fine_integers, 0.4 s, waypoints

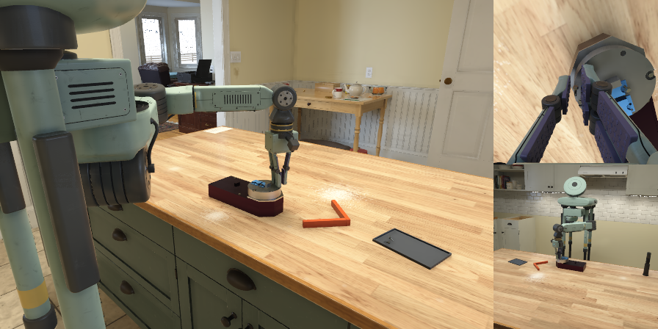R 760 67 854, 0 1 -100, -91 42 0, 12. Base. Camera 0 -513 1222, 69 65 -32, 69 -73 -1
75956,6730,85417,-16854,26468,56,1244,0,0,0

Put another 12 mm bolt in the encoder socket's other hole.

75945,6730,86354,-17462,26071,56,1247,11,27,-1
